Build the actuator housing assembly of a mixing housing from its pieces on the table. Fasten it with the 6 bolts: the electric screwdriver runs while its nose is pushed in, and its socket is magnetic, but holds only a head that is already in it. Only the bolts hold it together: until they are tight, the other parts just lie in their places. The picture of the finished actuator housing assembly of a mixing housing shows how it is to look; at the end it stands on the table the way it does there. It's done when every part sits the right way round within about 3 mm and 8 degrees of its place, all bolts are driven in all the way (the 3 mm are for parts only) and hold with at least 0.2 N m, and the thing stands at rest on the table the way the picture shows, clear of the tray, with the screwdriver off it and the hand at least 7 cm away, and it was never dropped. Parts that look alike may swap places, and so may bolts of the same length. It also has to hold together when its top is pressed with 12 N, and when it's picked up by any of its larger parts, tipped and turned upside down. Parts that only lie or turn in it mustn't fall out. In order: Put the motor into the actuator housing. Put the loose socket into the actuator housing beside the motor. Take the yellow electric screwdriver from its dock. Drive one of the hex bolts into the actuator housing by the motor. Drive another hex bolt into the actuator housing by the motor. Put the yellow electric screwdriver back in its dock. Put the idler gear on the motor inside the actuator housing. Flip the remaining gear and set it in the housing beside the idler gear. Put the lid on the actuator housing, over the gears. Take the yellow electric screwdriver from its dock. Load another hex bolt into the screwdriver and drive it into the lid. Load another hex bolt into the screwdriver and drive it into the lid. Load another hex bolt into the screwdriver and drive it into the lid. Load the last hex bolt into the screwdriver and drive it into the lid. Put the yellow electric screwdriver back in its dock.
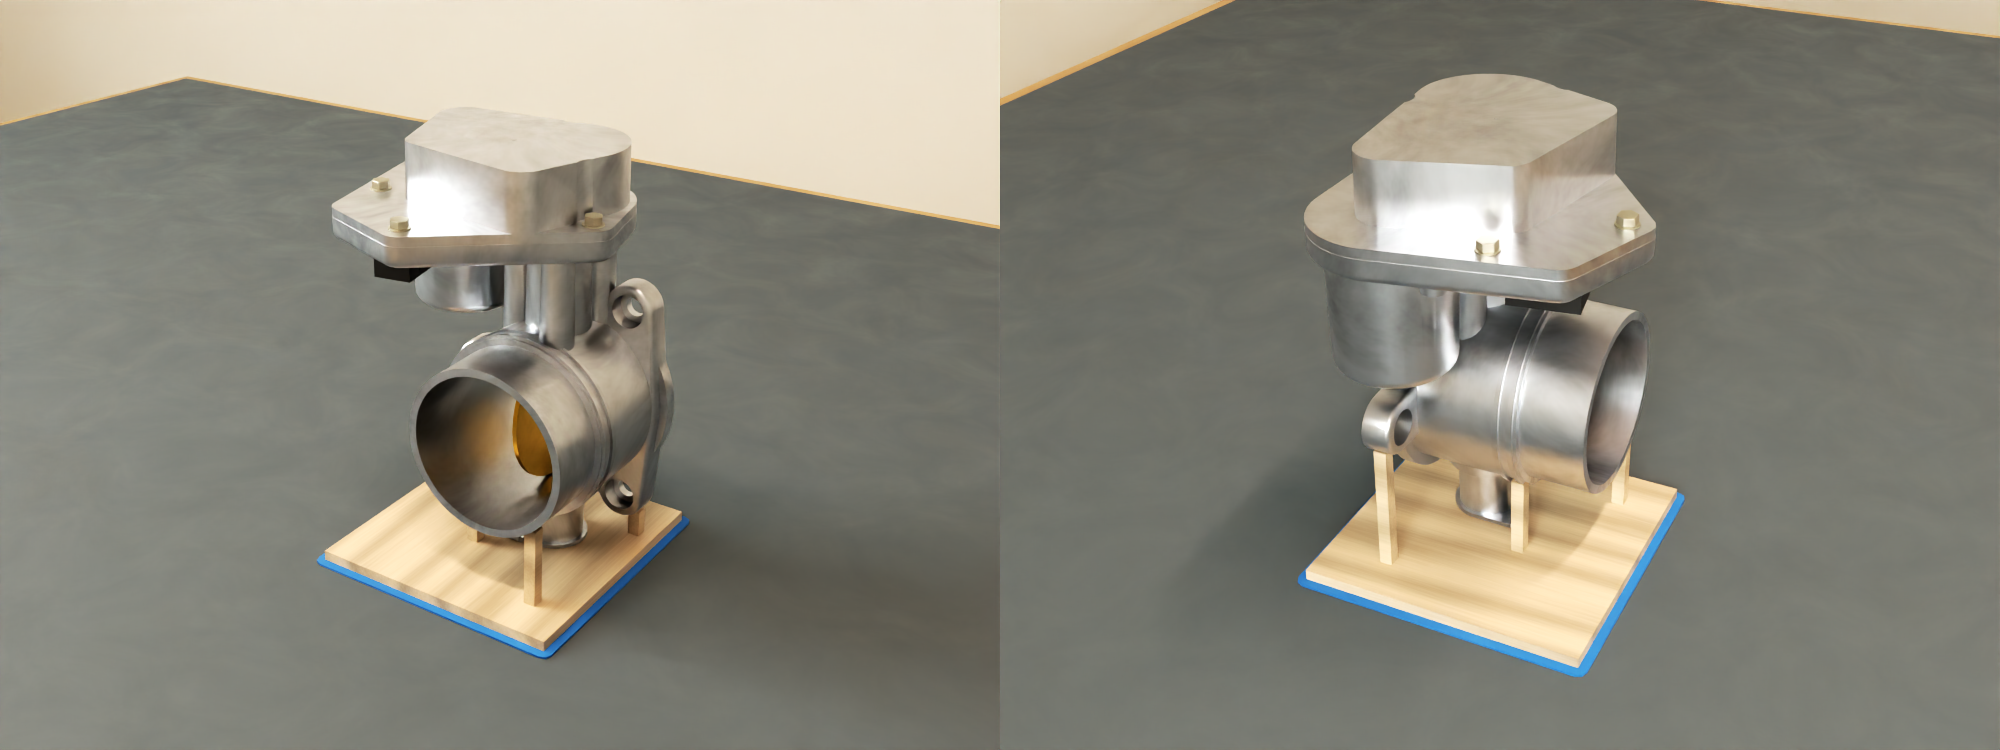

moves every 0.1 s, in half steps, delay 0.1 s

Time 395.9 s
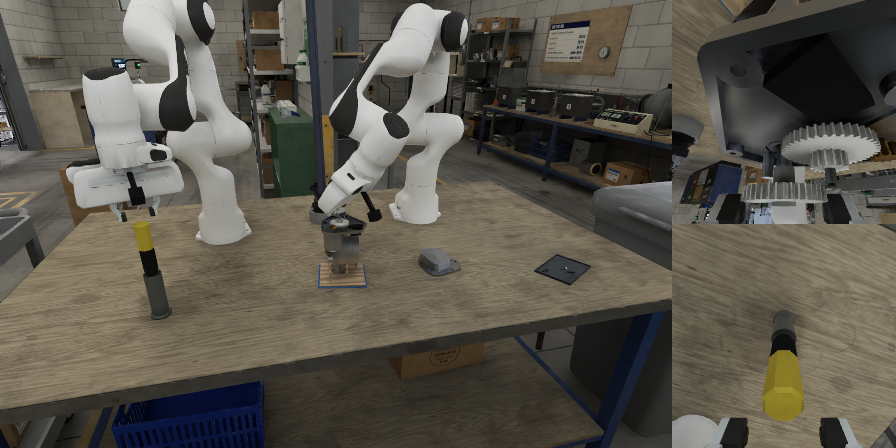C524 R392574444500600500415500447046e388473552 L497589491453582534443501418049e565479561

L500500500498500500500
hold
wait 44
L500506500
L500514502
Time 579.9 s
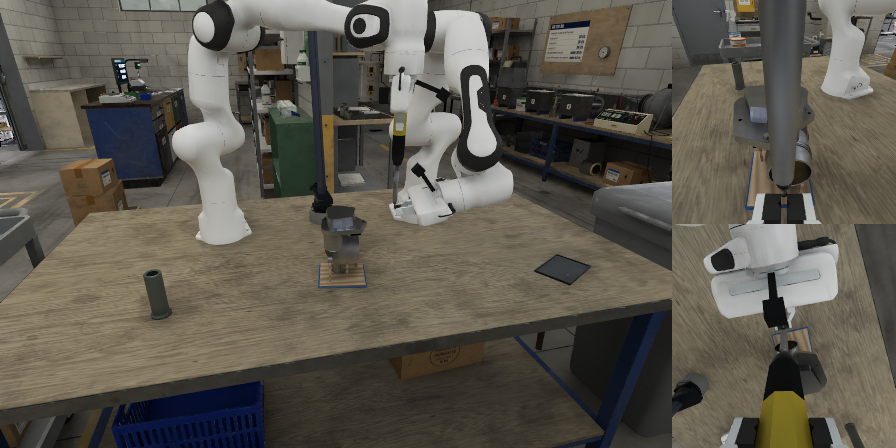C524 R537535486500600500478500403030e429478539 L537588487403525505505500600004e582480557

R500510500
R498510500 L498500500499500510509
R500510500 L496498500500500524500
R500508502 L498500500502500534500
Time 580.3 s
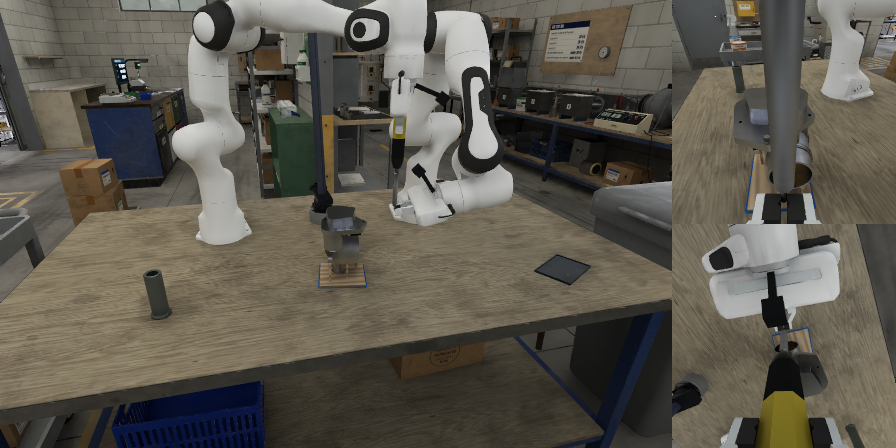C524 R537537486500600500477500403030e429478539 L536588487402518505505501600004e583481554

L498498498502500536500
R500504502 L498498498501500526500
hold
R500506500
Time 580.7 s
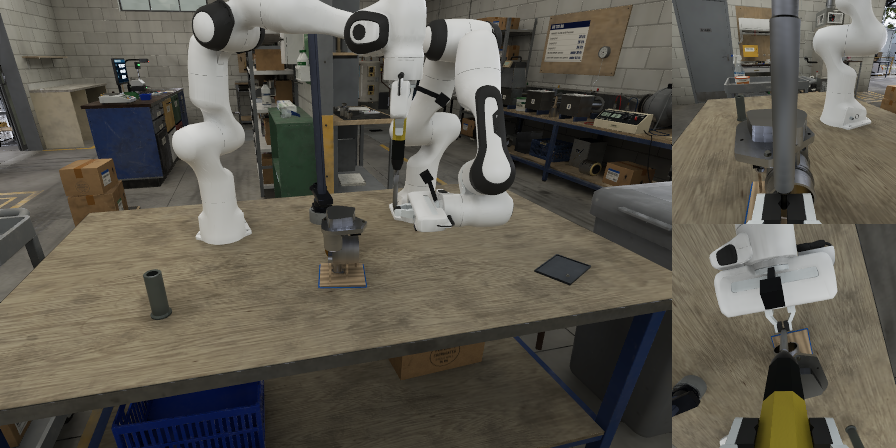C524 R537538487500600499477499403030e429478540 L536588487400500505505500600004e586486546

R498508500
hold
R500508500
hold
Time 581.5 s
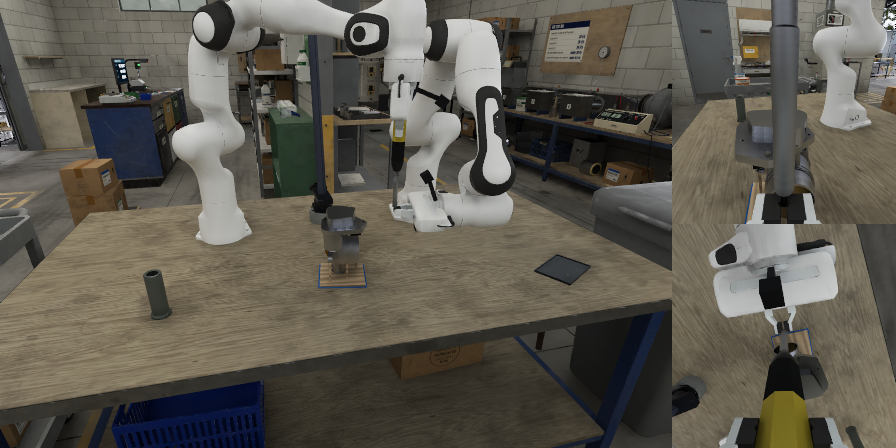C524 R537539486500600500478500403030e429478539 L536588487400500505505500600004e586486547

R500494500
R500494500
hold
hold
hold
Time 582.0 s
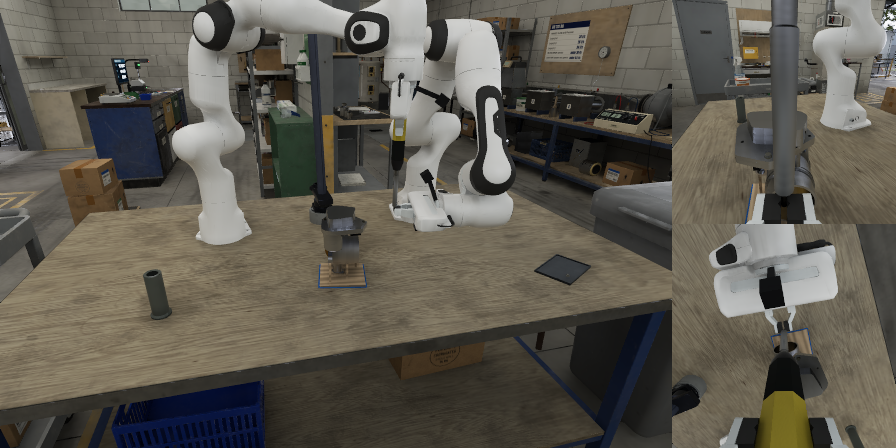C524 R537538486500600500478500403030e429478539 L536588487400500505505500600004e586486547

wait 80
L500502500500500500514
L500502500500500500507
hold
hold
hold
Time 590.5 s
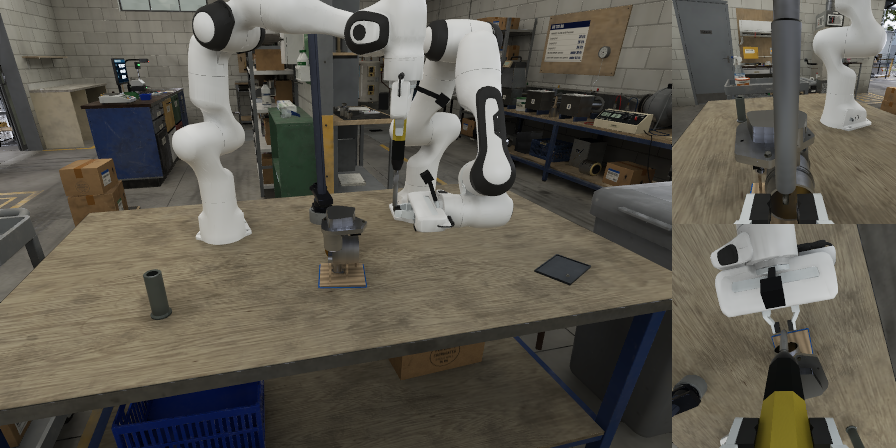C524 R537538486500600500478500403030e429478539 L536588487400500505505500600011e586486546

hold
hold
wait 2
R500494500 L504502500
R500490500 L510504501
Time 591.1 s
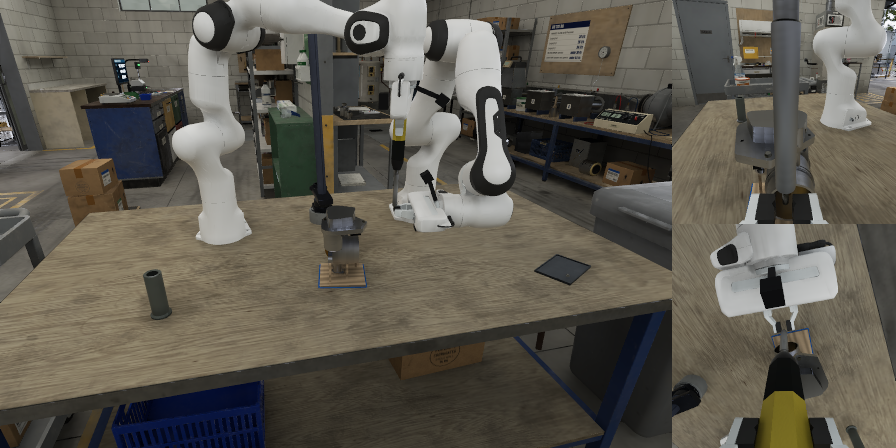C524 R537538486500600500478500403030e429478539 L536588487400500505505500600011e586486546

R492482497 L520510500502500498500e501504494
R483472492 L532514501504500498500
R460468480 L542514500517498494500
R435474471 L550512499531498487500
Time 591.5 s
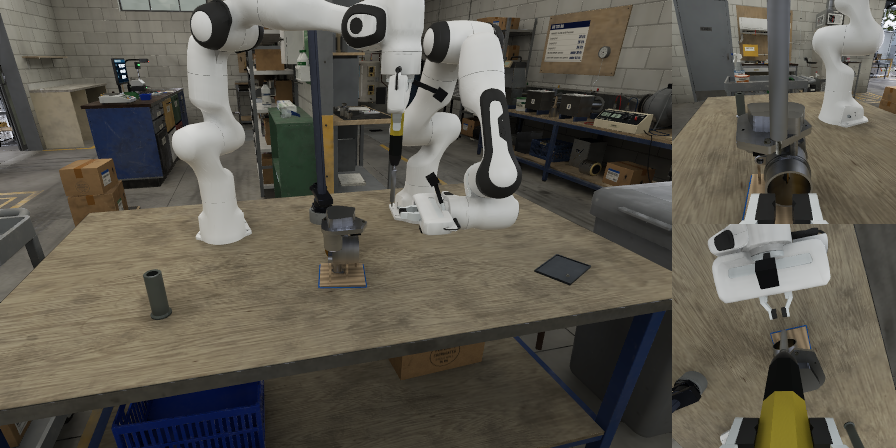C524 R533533485500600500478500403030e426477540 L543591487400502504504494600011e588487545

R416486459 L555508498544498480500
R410498456 L557510498555496478500
R418514457 L557508496559492476500
R429526465 L557510498559490474500
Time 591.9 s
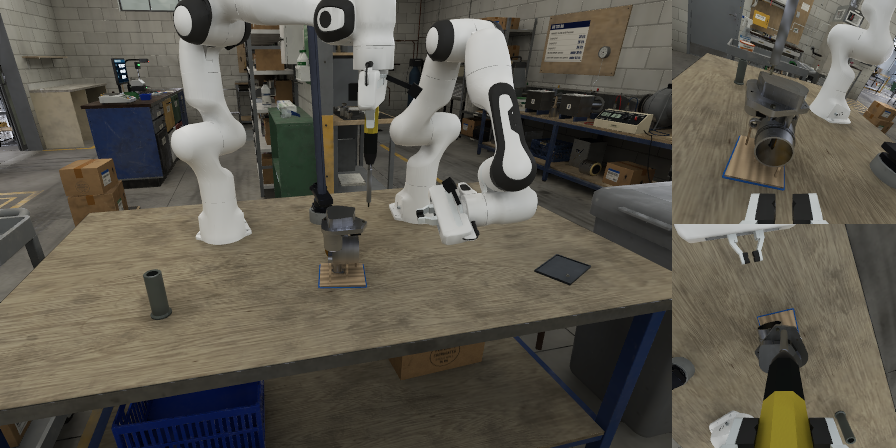C524 R515533476501600500478500403030e415474544 L555593486401516504497457590011e589485549

R450536479 L559510498557488474500
R473538489 L559510498557484474500
R492532497 L559510498557482474500
R498522500 L558510500557480476500
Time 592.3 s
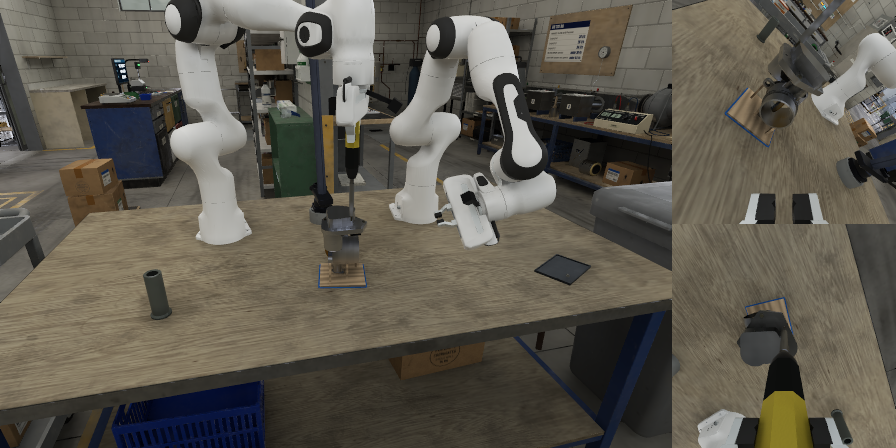C524 R508541473500600500478500403030e412473544 L567595486406533504476425562011e589483552

R500510500 L558512500555478476500
L558512500553474475500
L559512498553472475500
L559514498553470475500
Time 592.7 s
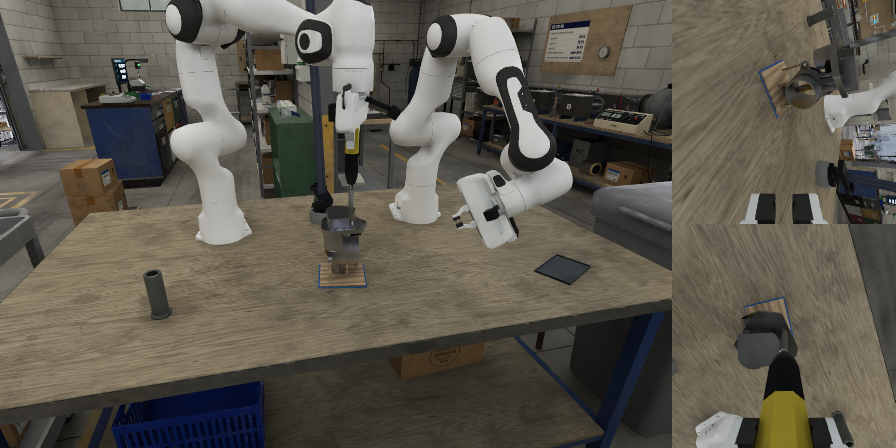C524 R508543473500600500478500403030e413473544 L579597486412547503456415527011e590482554

L557516498551470475500
L557516498549468475500
L561516498547464475500
L562516500545462474500
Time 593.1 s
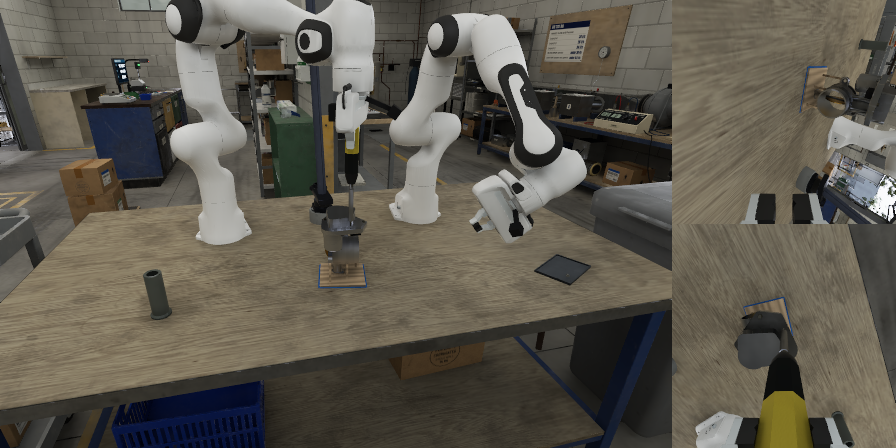C524 R508542473500600500478500403030e413473544 L591600485421561503439423482011e590482555

L561516498545460474500
L559518498543458474500
L559520498541456474500
L559520496539454476500
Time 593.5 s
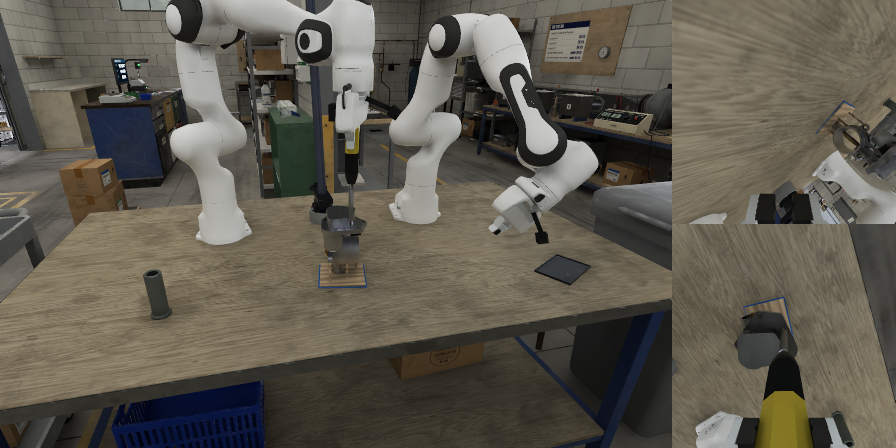C524 R508542473500600500477500403030e413473544 L606605485435576503441451436011e591482554

L559522496535452475500
L559524498533450475500
L559524498533450475500
L561524498531448475500
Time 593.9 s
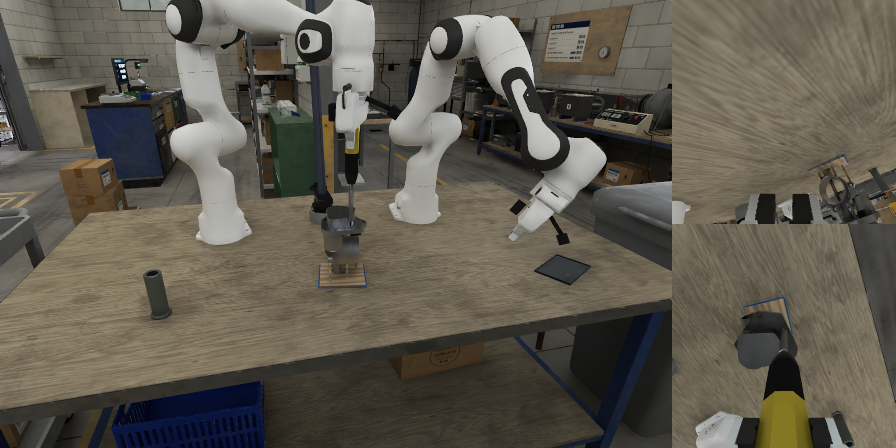C524 R508542473500600500477500403030e413473544 L619609484448586502464481409011e591484552

L561522498527446475500e492510479
L562522500525444476500
L562522500523444476500
L562524502521444476500
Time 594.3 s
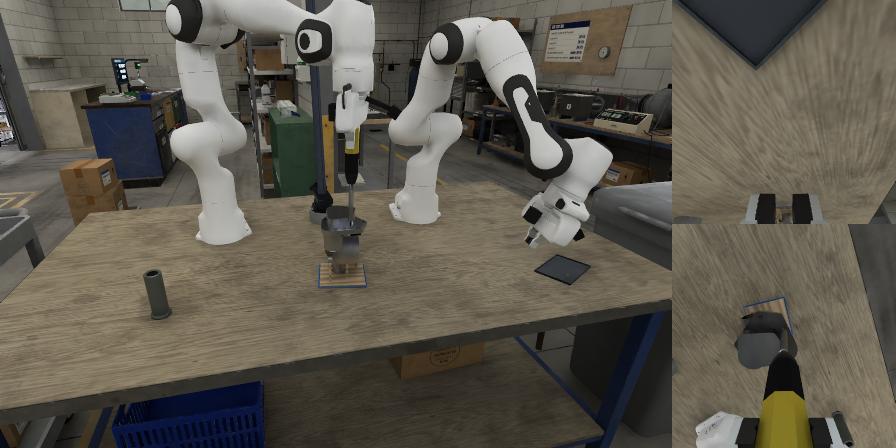C524 R508542473500600500478500403030e413473544 L631613484462592501498501400011e590485548

L560524500519444476500
L559526498515442475500
L559526498513440475500
L559528498511440475500
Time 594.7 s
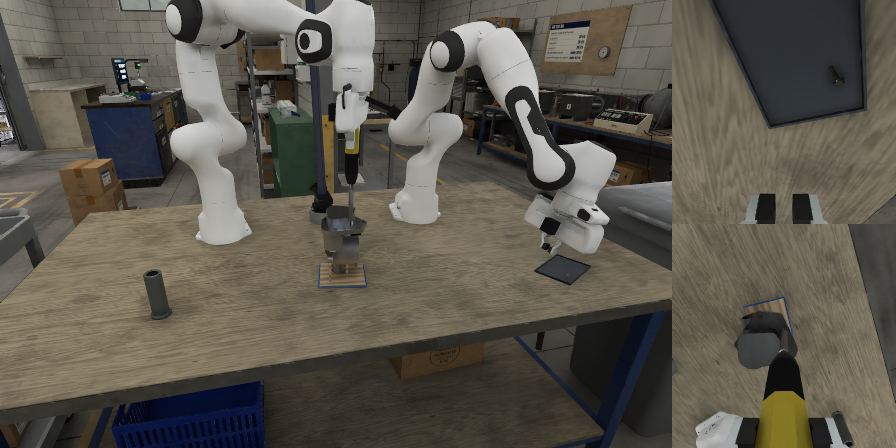C524 R508542473500600500477500403030e413473544 L644618483478598501542510410011e589489543

L560530500508442477500
L558532500504444476500
L548534501502452480500
L532536499501466486500
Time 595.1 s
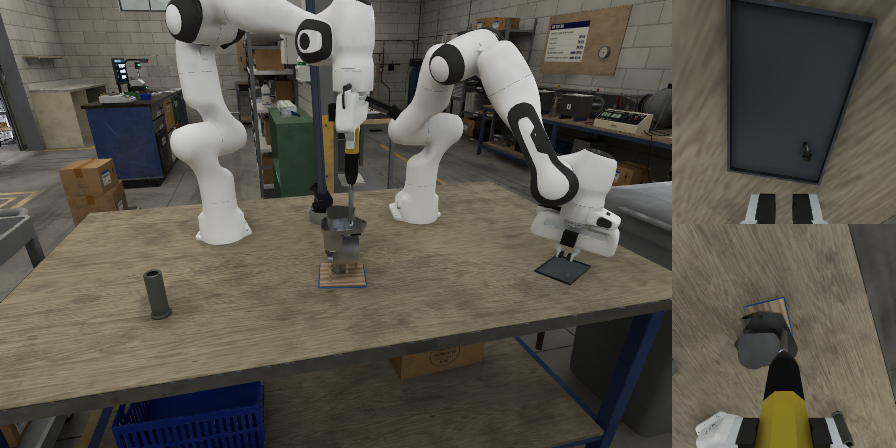C524 R508542473500600500477500403030e413473544 L657625483496600500580503440011e587497533

L520532498501480492500
L508528499
L502516500
hold
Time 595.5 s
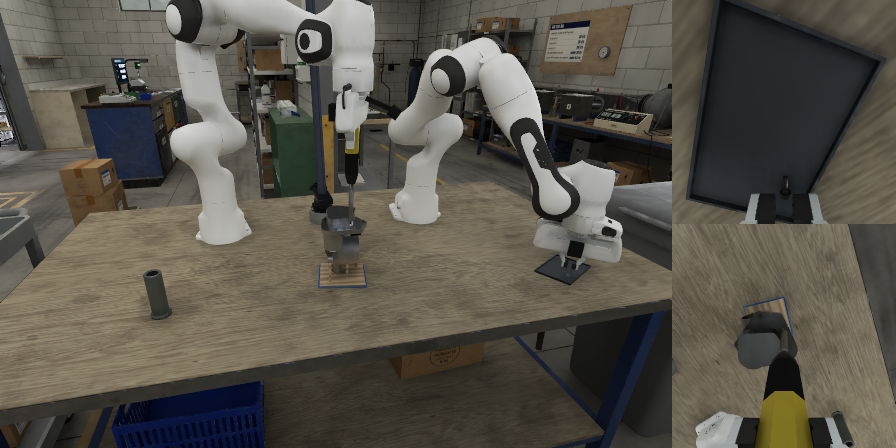C524 R508542473500600500478500403030e413473544 L660631483499600500585501447011e588502529

L500500500
hold
hold
hold
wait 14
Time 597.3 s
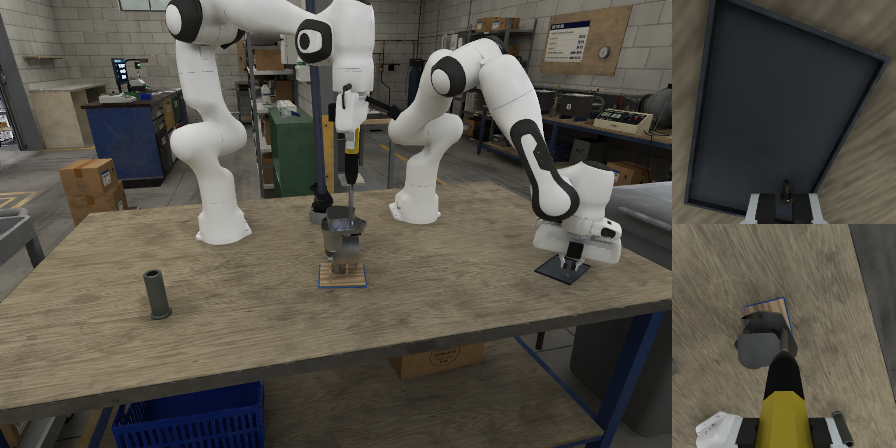C524 R508542473500600500477500403030e413473544 L660631483499600500585501447011e588502529

hold
hold
hold
hold
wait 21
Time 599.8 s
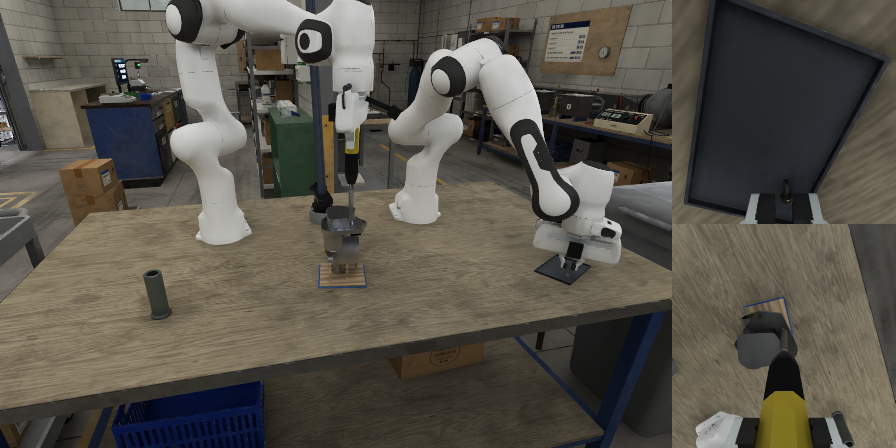C524 R508542473500600500477500403030e413473544 L660631483499600500585501447011e588502529

hold
hold
hold
hold
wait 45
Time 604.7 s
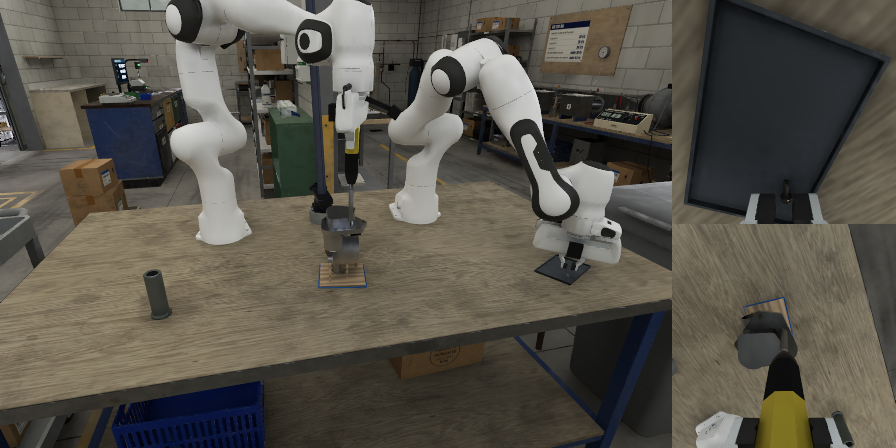C524 R508542473500600500477500403030e413473544 L660631483499600500585501447011e588502529

hold
hold
hold
hold
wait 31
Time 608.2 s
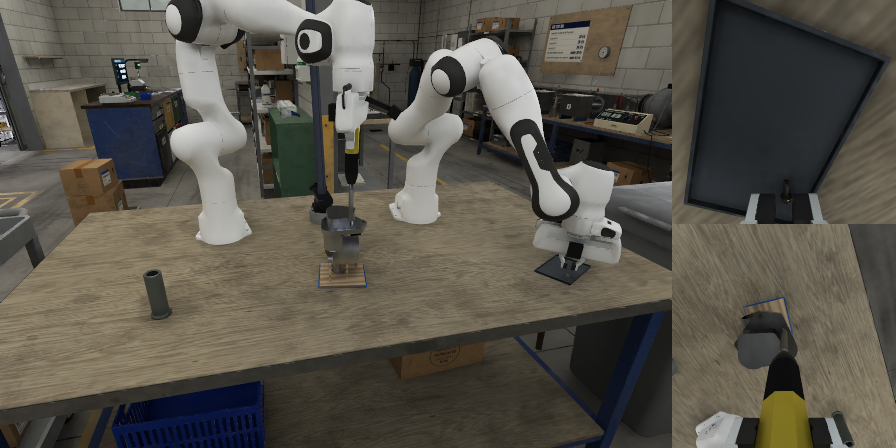C524 R508542473500600500477500403030e413473544 L660631483499600500585501447011e588502529

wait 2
R500500500 L500504500
R500502500 L500510498
R502504500 L502518498
R502504500 L502520498
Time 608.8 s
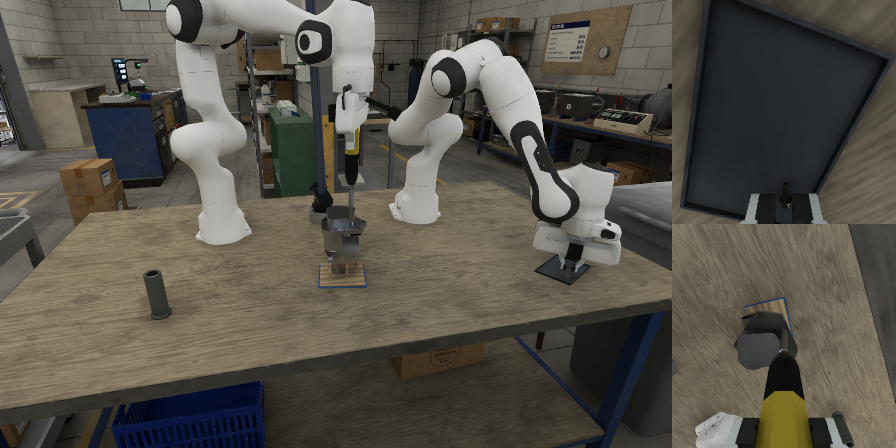C524 R508543473500600500477500403030e413473544 L660633483499600500585501447011e588502529

R500508500 L500516500
R500512500 L498508498
R500514502 L500504500
L500504502
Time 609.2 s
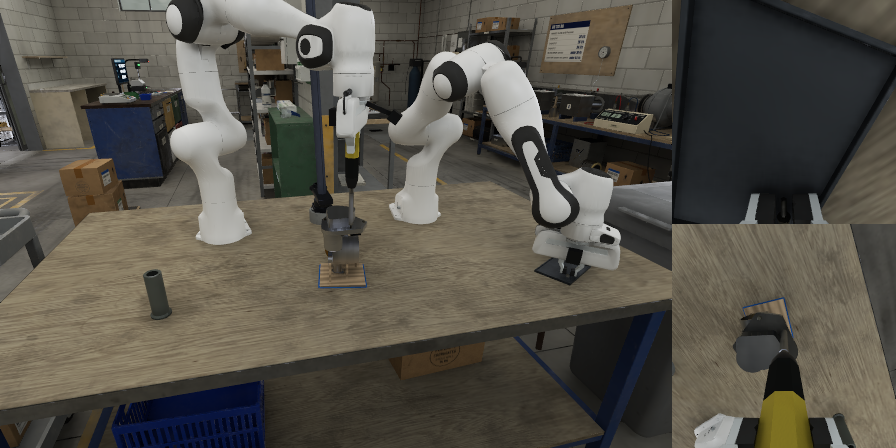C524 R508546473500600500477500403030e413473544 L660636483499600500585501447011e589505527

R500498500
hold
hold
hold
L500500500500500498496
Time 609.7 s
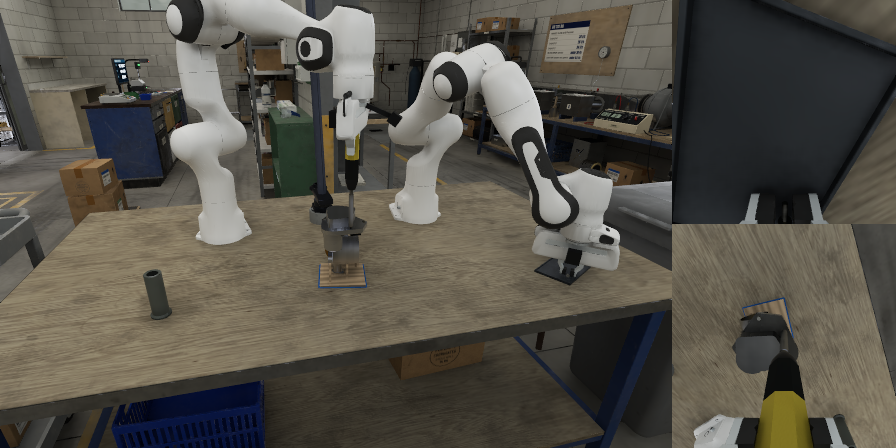C524 R508546473500600500478500403030e413473544 L660636483499600500585501447011e589505527

hold
hold
L502500500500500500497
hold
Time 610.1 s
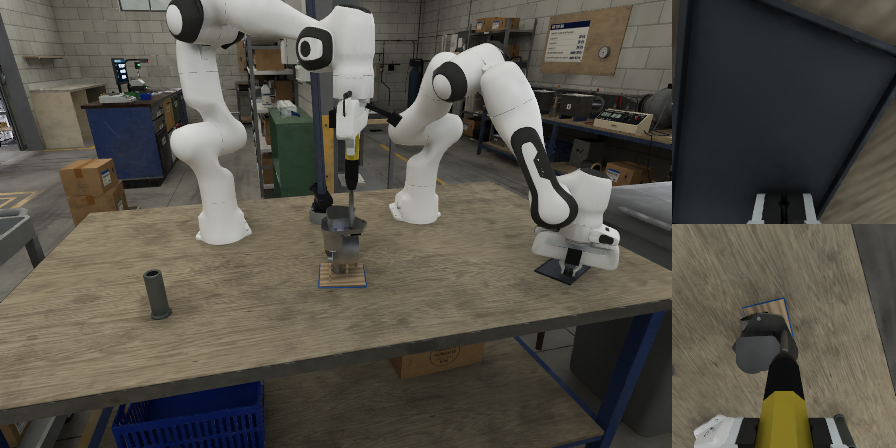C524 R508546473500600500477500403030e413473544 L660636483500600500585500447003e589505527

L500500500
hold
hold
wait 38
R500500500 L500494500
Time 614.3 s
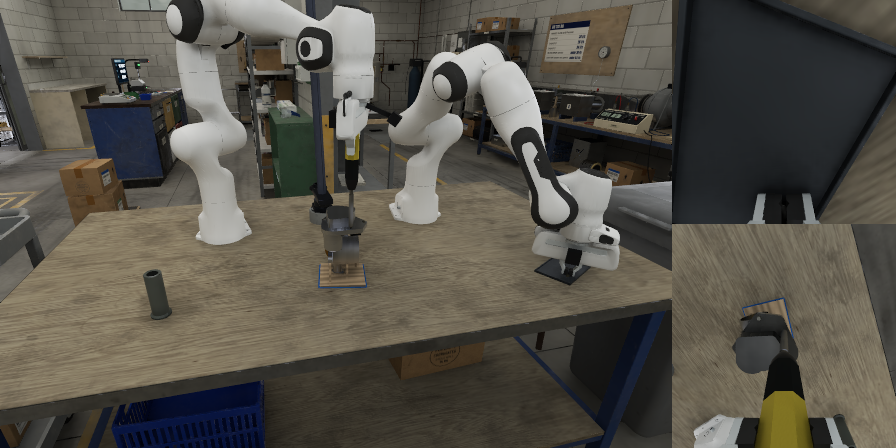C524 R508546473500600500477500403030e413473544 L660636483500600500585500447003e589505527

R498504500 L500486500
R498508500 L490476497500504504500
R498510500 L476470498503508508500
R500512500 L454466499505516515500
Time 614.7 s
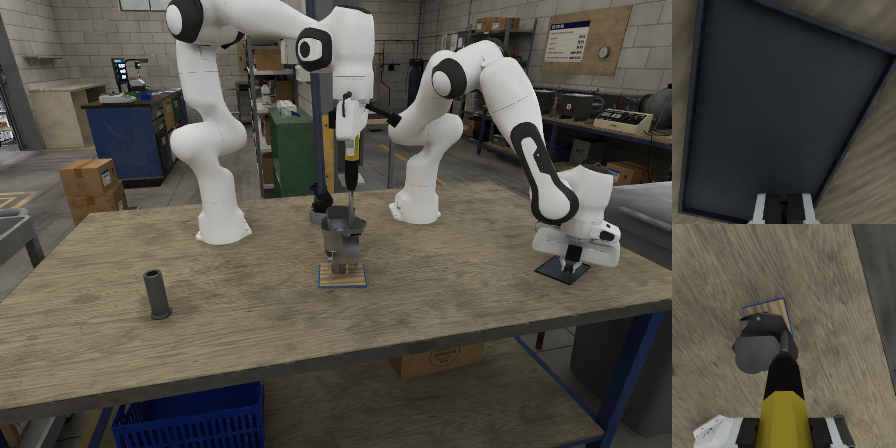C524 R508547473500600500478500403030e413473544 L658631483497600501583502444003e588502530

L430466501506524521500
L411466501507528527500
R500508502 L400468500509532531500
R500510502 L399468502506534535500
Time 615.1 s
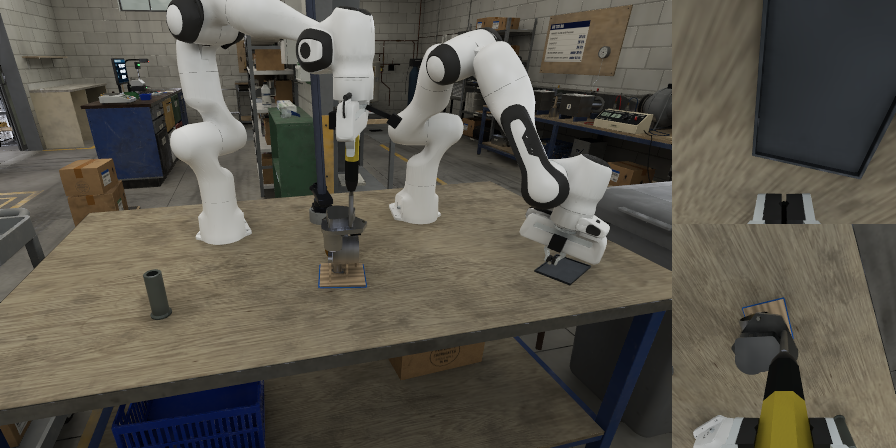C524 R508547473500600500477500403030e413473544 L643625483483598506571516432003e586496535

L397464501504532535500
R500510500 L397464501502532536500
L395464501500532536500
R498510500 L398466499498530538500
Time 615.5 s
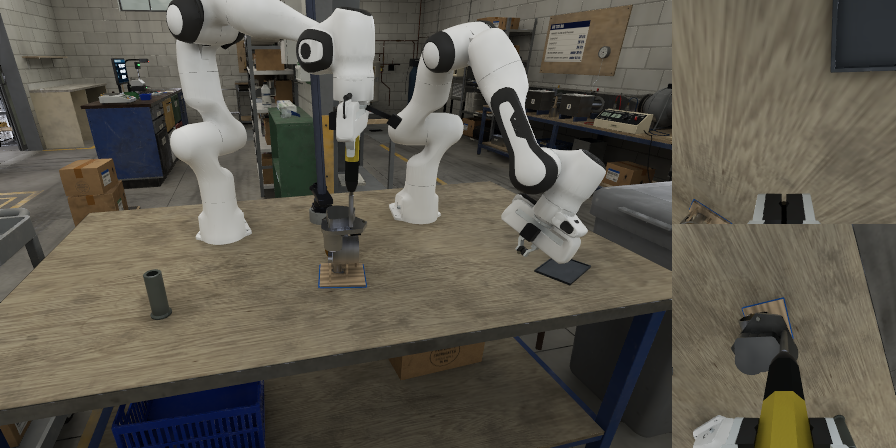C524 R508547473500600500478500403030e413473544 L621618483462591516546533418003e585489541

L398464497496528538500e491490513
R500510500 L400466498496528538500
L400466500494528540500
R500512500 L400466500492526539500
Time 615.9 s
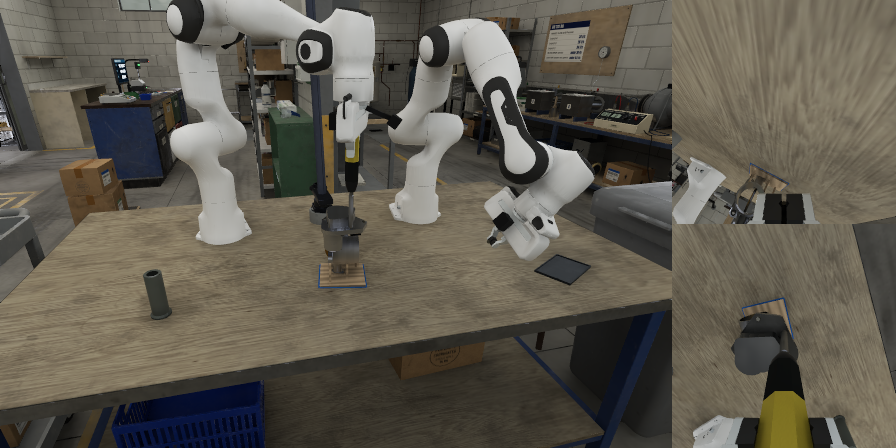C524 R508547473500600500478500403030e414473544 L597610484442577525513539409003e583486545

L397464501490522541500
L395464501490522541500
R500512500 L398462499490522541500
L398464499488520541500
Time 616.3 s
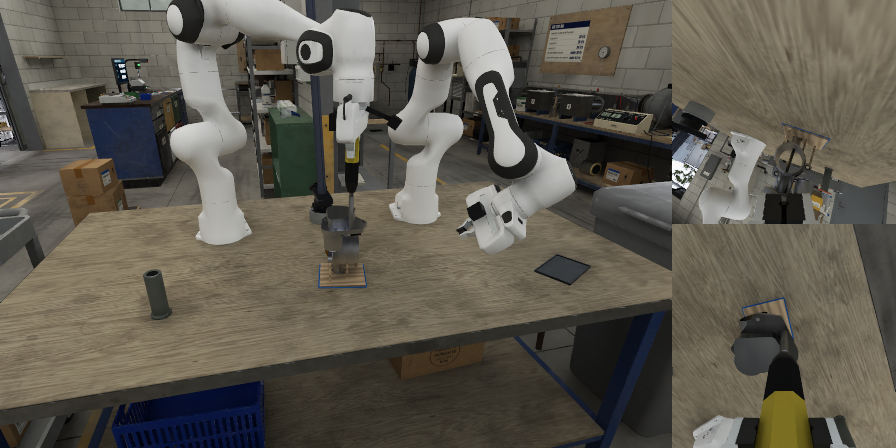C524 R508548473500600500478500403030e414473544 L575602484427560531487532406003e582486546

R500512500 L400464500486518543500
L400464500486514543500
L400464498486514543500
L405466500486512541500
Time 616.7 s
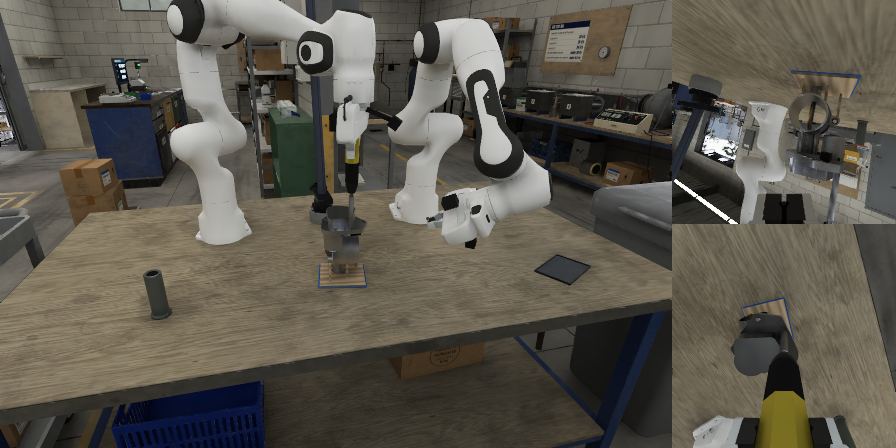C524 R508548473500600500478500403030e414473543 L557596484417543535470518406003e580486546

L415468501486508537500
L433472503489504527500
L449478505494502516500
L467484507497500508500
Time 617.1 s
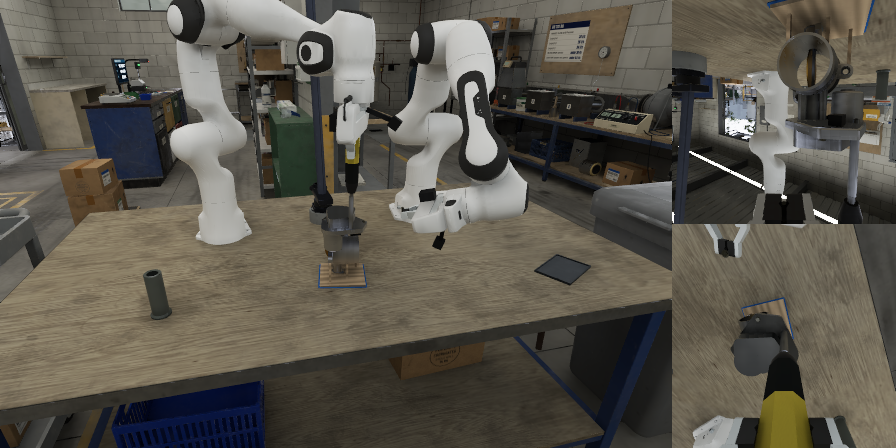C524 R508548473500600500478500403030e414473543 L540589485411527537462501408003e578487545

L481490506
L492496501
hold
hold
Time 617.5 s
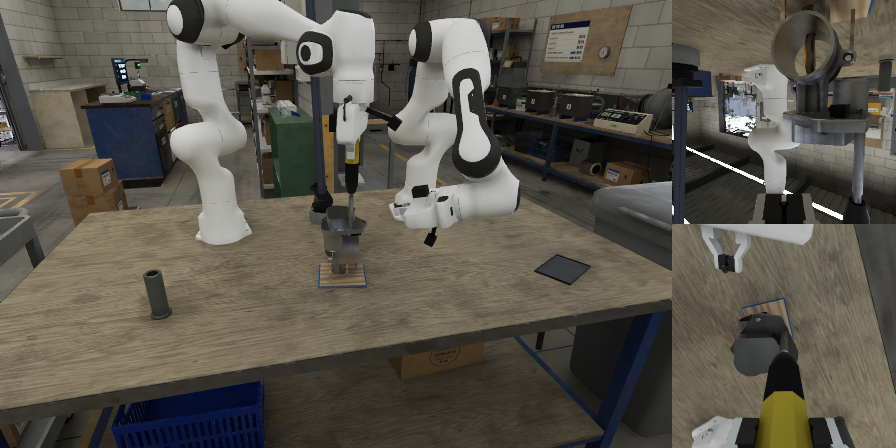C524 R508548473500600500478500402030e414473544 L537587486411525537462500408003e577486546

hold
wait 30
R500508502
R500504502
R498498500
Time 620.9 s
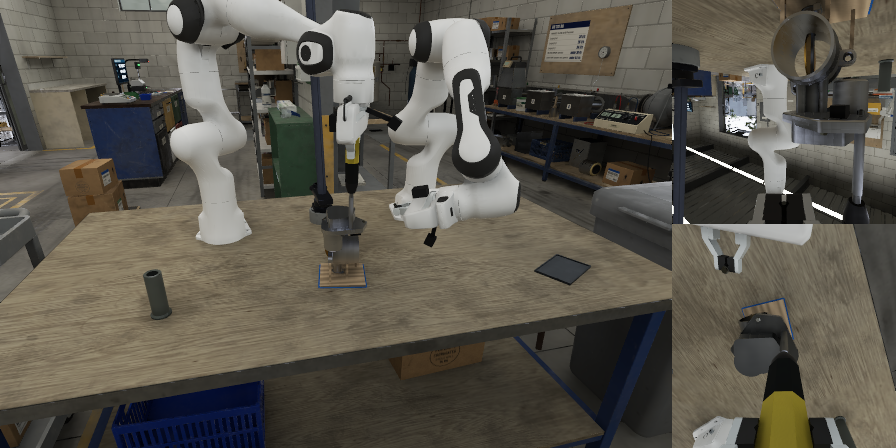C524 R508548473500600500477500403030e414473544 L537588486411525537462500408003e577486546

R498490500
R500478500
R502458504
R513448507
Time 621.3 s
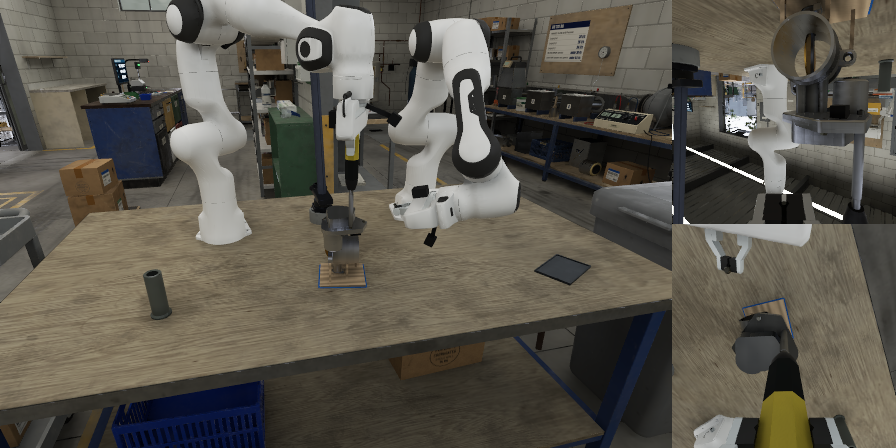C524 R508543473500600500477500403030e413473544 L537588486411525537462500408003e577486546

R531448513
R552456521
R573464534
R586472541
